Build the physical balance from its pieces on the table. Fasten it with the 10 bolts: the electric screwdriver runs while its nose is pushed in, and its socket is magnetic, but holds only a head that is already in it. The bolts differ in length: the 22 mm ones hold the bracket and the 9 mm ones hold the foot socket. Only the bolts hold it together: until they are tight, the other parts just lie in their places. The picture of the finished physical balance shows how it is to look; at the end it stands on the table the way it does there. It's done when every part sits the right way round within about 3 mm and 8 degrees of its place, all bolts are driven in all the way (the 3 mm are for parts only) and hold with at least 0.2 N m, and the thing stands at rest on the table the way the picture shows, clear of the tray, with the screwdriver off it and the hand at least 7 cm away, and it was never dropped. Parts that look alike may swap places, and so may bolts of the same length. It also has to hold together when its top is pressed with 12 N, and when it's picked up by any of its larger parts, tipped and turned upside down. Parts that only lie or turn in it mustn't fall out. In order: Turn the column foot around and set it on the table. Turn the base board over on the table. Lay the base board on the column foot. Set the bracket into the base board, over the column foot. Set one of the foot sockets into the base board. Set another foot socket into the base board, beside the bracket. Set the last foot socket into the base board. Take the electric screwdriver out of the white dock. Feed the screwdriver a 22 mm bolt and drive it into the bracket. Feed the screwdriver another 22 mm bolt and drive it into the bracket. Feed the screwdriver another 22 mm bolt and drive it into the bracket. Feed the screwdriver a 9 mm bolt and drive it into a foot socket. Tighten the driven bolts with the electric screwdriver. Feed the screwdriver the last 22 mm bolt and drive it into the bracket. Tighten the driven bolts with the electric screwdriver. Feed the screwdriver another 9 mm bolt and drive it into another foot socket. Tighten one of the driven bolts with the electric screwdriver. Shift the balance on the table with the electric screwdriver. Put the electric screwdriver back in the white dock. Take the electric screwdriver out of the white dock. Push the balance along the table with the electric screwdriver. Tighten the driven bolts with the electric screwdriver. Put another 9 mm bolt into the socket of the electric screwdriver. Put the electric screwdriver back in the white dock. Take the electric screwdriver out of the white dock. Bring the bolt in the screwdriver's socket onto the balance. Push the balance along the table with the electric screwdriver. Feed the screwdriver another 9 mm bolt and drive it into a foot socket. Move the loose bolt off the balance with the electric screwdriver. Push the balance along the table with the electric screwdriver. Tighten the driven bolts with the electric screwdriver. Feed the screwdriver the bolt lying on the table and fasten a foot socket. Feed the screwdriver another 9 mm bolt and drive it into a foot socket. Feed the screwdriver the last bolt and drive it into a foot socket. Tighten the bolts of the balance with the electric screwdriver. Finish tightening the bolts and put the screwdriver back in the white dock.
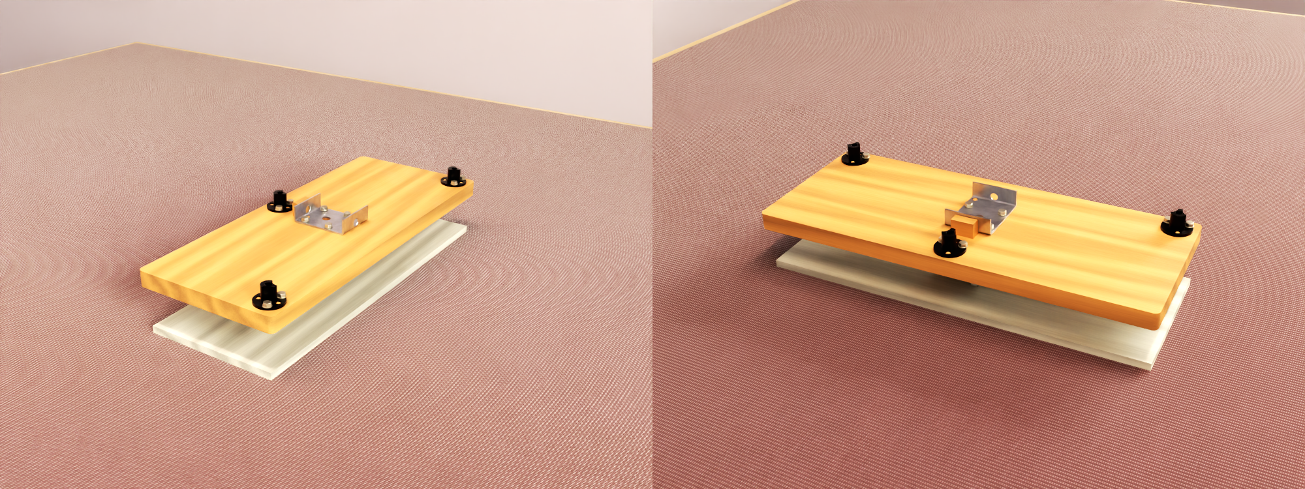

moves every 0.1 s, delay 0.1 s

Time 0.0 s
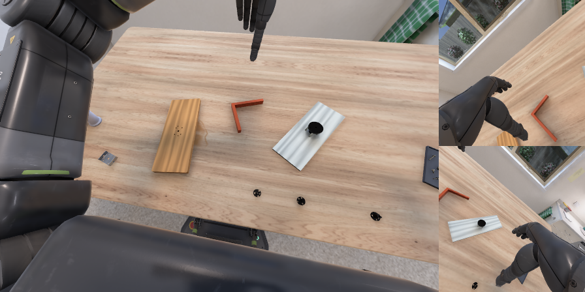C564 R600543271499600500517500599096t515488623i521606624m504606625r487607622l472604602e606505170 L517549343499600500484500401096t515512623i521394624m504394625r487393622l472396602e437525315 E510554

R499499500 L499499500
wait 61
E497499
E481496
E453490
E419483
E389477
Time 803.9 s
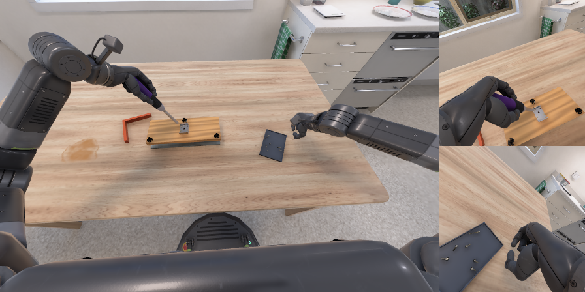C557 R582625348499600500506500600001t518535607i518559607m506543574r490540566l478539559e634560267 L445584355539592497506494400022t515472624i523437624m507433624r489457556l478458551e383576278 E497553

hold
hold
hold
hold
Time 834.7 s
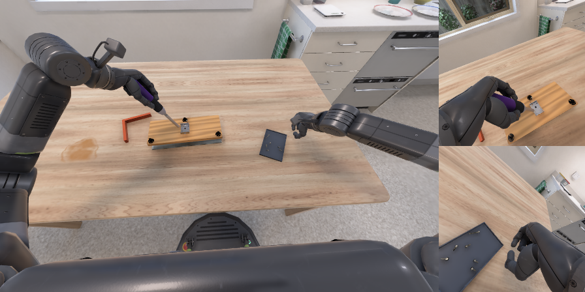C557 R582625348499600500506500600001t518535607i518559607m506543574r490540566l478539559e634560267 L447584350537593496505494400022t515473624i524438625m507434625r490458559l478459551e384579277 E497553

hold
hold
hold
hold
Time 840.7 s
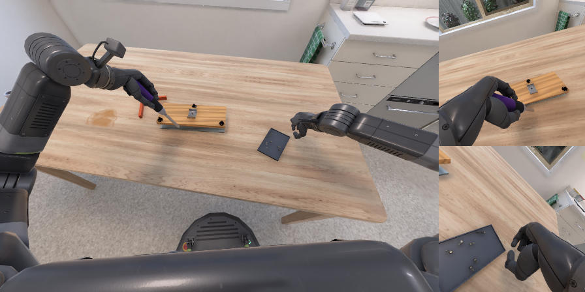C558 R582622350499600500505500600001t518535607i518559607m506543574r490540566l478539559e635557268 L447580350537593497506494400022t515473624i524438625m507434625r490458559l478459551e385575277 E497553

hold
hold
hold
hold
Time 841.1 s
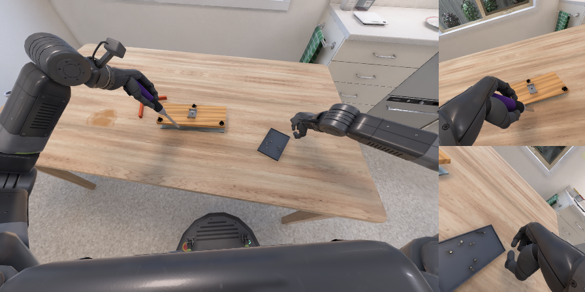C558 R582622350499600500505500600001t518535607i518559607m506543574r490540566l478539559e635557268 L447580350537593497506494400022t515473624i524438625m507434625r490458559l478459551e385575277 E497553

hold
hold
hold
hold
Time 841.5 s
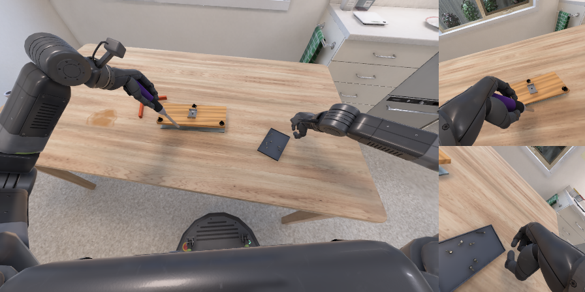C558 R582622350499600500505500600001t518535607i518559607m506543574r490540566l478539559e635557268 L447580350537593497506494400022t515473624i524438625m507434625r490458559l478459551e385575277 E497553

hold
hold
hold
hold
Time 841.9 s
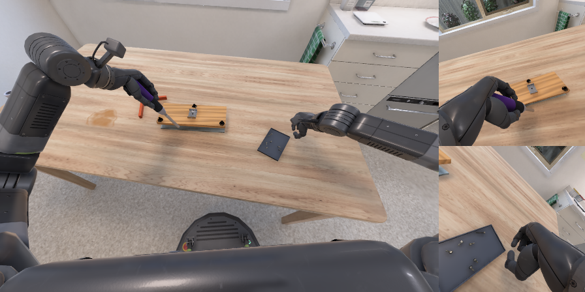C558 R582622350499600500505500600001t518535607i518559607m506543574r490540566l478539559e635557268 L447580350537593497506494400022t515473624i524438625m507434625r490458559l478459551e385575277 E497553

hold
hold
hold
Lt500477493
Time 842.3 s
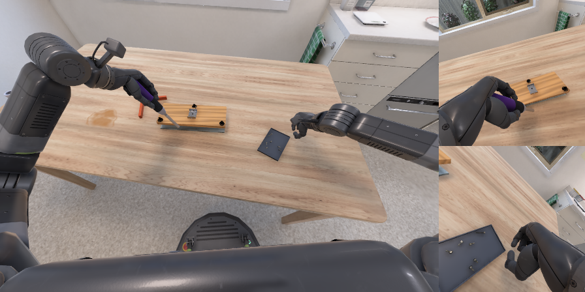C558 R582622350499600500505500600001t518535607i518559607m506543574r490540566l478539559e635557268 L447580350537593497506494400022t515473624i524438625m507434625r490458559l478459551e385575277 E497553

hold
Li498510497
hold
hold
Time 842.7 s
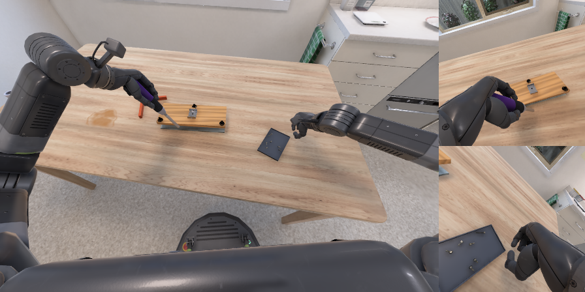C558 R582622350499600500505500600001t518535607i518559607m506543574r490540566l478539559e635557268 L447580350537593497506494400022t515473624i524438625m507434624r490458559l478459551e385575277 E497553

Lt500477492
hold
R499499499500498500500
R494500501500493501500
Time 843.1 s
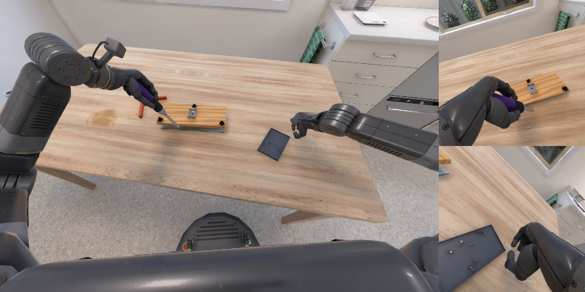C558 R582622350499600500505500600001t518535607i518559607m506543574r490540566l478539559e635557268 L447580350537593497506494400022t515473624i524438625m507434625r490458559l478459551e385575277 E497553

R489502504500485502500
R482505506500477503500
R478507508500471503500
R475507509501468504500
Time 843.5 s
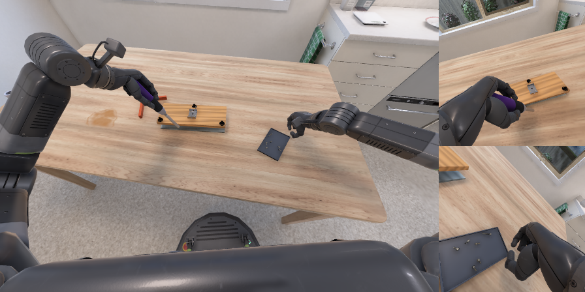C558 R577624352496600499481500598001t518535607i518559607m506543574r490540566l478539559e634558271 L447580350537593497506494400022t515473624i524438625m507434625r490458559l478459551e385575277 E497553

R475506510501468504500t500499500
R475506510501469504500
R477507508501471504500
R483513505500479503500
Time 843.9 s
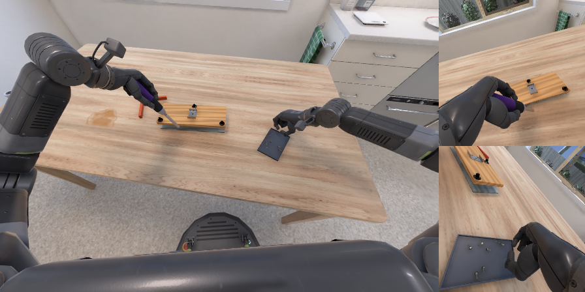C558 R566627356492600497441498581002t518534607i518559607m506543574r490540566l478539559e629560278 L447580350537593497506494400022t515473624i524438625m507434625r490458558l478459551e385575277 E497553

R491517503500487501500
R496516501
R499511500501498500500
R501506498
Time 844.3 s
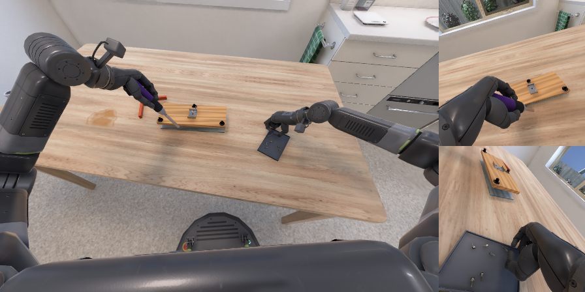C558 R563633357491599495429497570002t518534607i518559607m506543574r490540566l478539559e627564281 L447580350537593497506494400022t515473624i524438625m507434625r490458558l478459551e385575276 E497553

R501503497
R502502496 Li498511496
R503502495
R504501494
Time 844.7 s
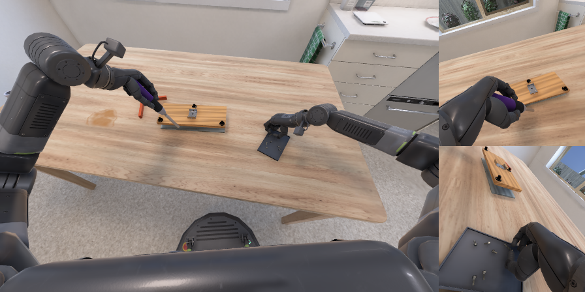C558 R563635356491599496429496570002t518534607i518559607m506543574r490540566l478539559e627564281 L447580350537593497506494400022t515473624i524438625m507434625r490458558l478459551e385575276 E497553

R504500494
R505500495
R505501496i500501501
R505501495
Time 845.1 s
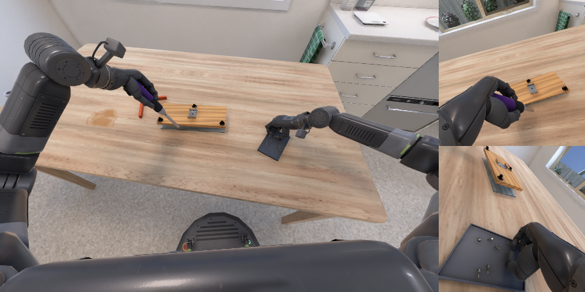C558 R565636355491599496429496570002t518534607i518559607m506543574r490540566l478539559e628564279 L447580350537593497506494400022t515473624i524438625m507434624r490458558l478459551e385575276 E497553

R505501494
R505501493
R505500494
R504496495e503494498
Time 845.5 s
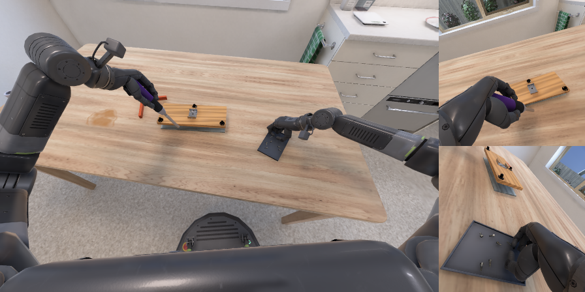C558 R567636353491599496429496570002t518534607i519559607m506543574r490540566l478539559e630564277 L447580350537593497506494400022t515473624i524438625m507434624r490458558l478459551e385575277 E497553

R503491498
R504483505i499501501
R506477512t500501500i499500500
R508474518i500499500
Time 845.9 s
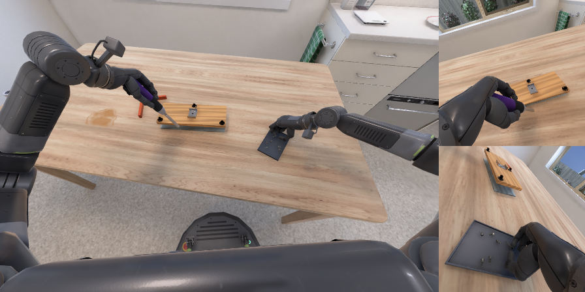C558 R564641347491599496429496570003t518534607i518560608m506543574r490540566l478539559e626569270 L443588344537593497505494400022t515473624i524438625m507434624r490458558l478459551e381584271 E497553

R508474520
R508478518
R505484513
R503490507
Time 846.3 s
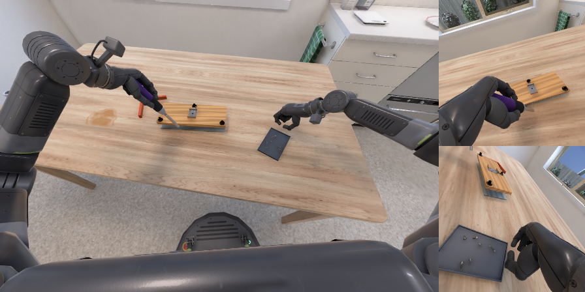C558 R568631354491599496429496570001t518535607i518559608m506543574r490540566l478539559e625568273 L443588344537593497505494400022t515473624i524438625m507434624r490458558l478459551e381584271 E497553

hold
hold
Lr500499497
hold
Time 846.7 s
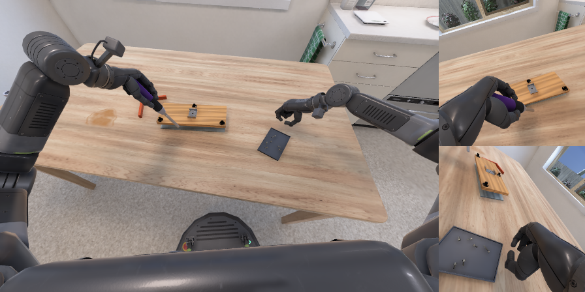C558 R569629356491599496429496570001t518535607i518559608m506543574r490540566l478539559e624568274 L443588344537593497505494400022t515473624i524438625m507434624r490458558l478459551e381584271 E497553

hold
hold
hold
hold
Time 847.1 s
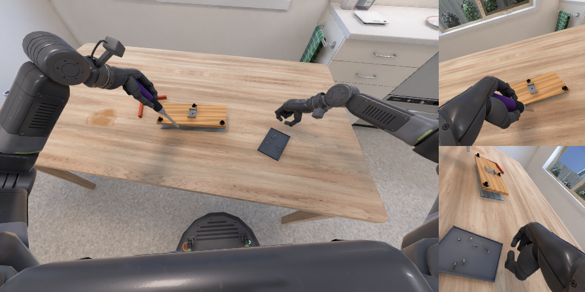C558 R569629356491599496429496570001t518535607i518559608m506543574r490540566l478539559e624568274 L443588344537593497505494400022t515473624i524438625m507434624r489457557l478459551e381584271 E497553

hold
hold
hold
hold
